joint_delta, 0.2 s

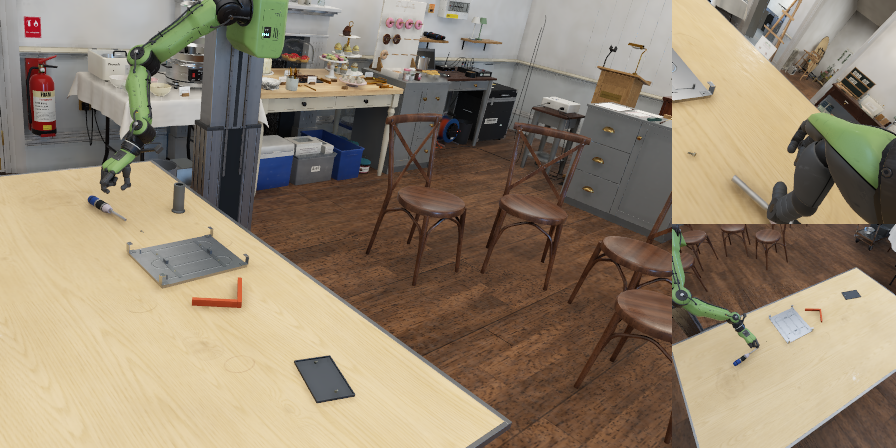R joints -28 49 73 -41 94, 242 -620 861, 0 -10 -100, 35 -93 9, 29, tips 16 17 107, 15 79 110, 6 43 74, -10 40 66. Torso joints 902. Base. Camera 2032 -1304 1657, -67 63 -40, 63 76 15

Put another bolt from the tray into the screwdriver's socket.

R561480511464439485t501512499i501489497m500500500r500500500 B500500500
